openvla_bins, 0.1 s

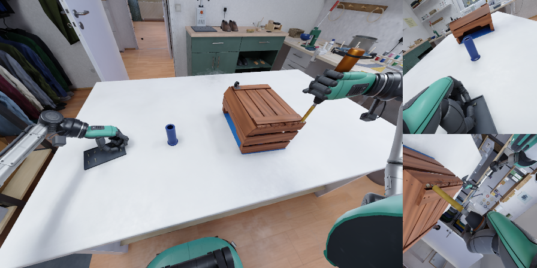R 348 -172 442, -49 -58 65, -86 44 -25, 0, tips 35 64 102, 20 38 67, 5 37 67, -9 33 63, -22 32 60. L -343 64 569, 18 74 65, -81 49 -33, 1, tips 17 -35 107, 18 -59 108, 6 -44 74, -10 -40 66, -21 -39 60. Base. Head -14 37. Camera 1244, 4 -68 -74

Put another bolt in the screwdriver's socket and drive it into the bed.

128 128 129 128 128 128 0 128 128 128 128 128 128 128 128 128 128 128 128 128 128 128 128 129 129 128 128 128 4 128 128 128 128 128 128 128 128 128 128 128 128 128 128 128 128 128 128 128 128
